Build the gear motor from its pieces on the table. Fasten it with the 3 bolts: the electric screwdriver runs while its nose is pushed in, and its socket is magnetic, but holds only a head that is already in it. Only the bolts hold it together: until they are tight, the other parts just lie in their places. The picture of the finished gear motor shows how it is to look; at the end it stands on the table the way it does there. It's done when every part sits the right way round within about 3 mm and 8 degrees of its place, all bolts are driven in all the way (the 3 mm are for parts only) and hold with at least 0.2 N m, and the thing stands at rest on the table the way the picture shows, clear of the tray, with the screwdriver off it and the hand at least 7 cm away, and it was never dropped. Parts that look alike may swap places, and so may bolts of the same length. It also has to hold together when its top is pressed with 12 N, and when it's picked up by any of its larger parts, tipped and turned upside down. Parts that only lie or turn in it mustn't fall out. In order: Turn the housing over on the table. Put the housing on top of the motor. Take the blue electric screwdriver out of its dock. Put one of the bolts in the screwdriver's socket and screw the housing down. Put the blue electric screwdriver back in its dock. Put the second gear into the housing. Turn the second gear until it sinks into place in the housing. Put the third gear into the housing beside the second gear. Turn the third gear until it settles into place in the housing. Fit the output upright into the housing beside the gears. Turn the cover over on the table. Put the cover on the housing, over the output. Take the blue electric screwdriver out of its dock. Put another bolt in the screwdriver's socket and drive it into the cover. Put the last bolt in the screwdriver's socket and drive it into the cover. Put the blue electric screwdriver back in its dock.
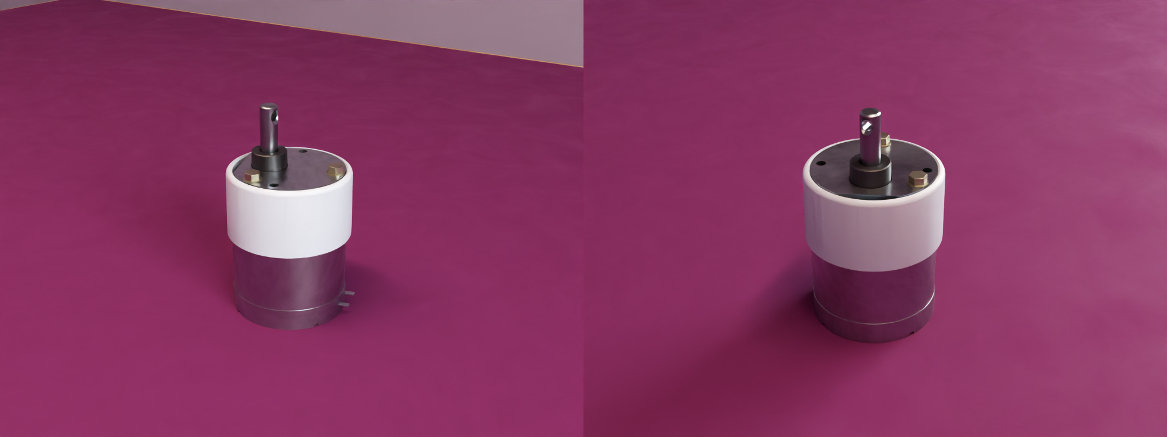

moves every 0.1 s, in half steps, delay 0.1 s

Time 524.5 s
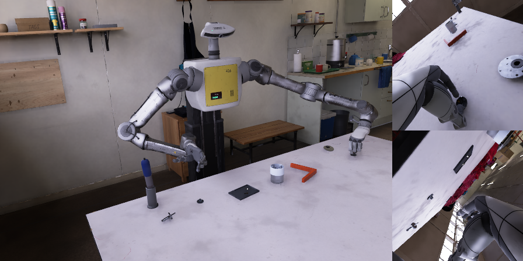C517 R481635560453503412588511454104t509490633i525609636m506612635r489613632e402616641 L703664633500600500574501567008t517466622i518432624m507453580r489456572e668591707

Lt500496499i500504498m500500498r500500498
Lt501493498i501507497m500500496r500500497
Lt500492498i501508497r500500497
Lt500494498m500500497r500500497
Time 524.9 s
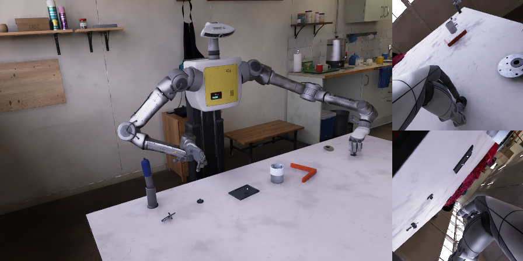C517 R481634560453503412588511454104t509490633i525609636m506612635r489613632e402616641 L703664633500600498574501567000t518462621i519437622m507453578r489456570e667592708

Lt500498500i500502500m500500497r500500497
Lt500498500m500500497r500500497
Lt500498500m500500497r500500497
L498498501t500497500i500502500r500499498
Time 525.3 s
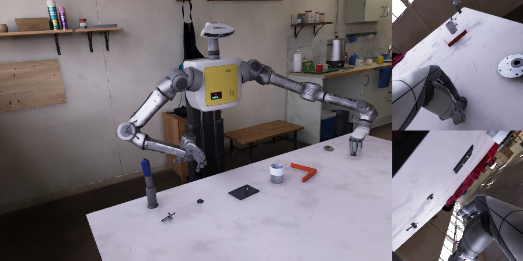C517 R481634560453503412588511454104t509490633i525609636m506612635r489613632e402616641 L703663633500600498574501567000t518460621i519440622m507453574r489456566e667592708

Lt500497499
L498496501t500497499
L498494501t500496499i500503499
L498488501t500496499
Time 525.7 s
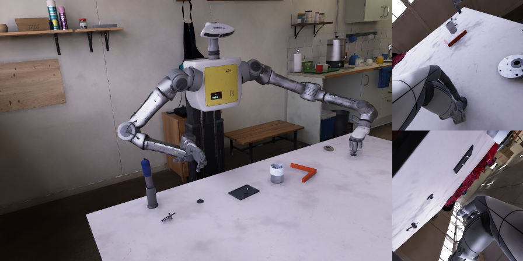C517 R481635560453503412588511454104t509490633i525609636m506612635r489613632e402616641 L703663633500600498574501567000t518460622i519440623m507453572r489455564e668591708

L497482503i501504498
L497472503t500495498i501506498m500499499r500499499
L498464504t500494498i501507497m500499498r500499498
L500464503t500493497m500499497
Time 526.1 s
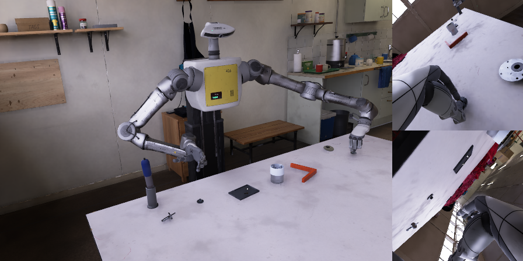C517 R481634560453503412588511454104t509490633i525609636m506612635r489613632e402616641 L703659633500600498574501567000t518459622i519440623m507452572r489455564e668590710

L498474501t500493498r500499498
L497484500i501507497m500500498r500499498
hold
Lt500493497
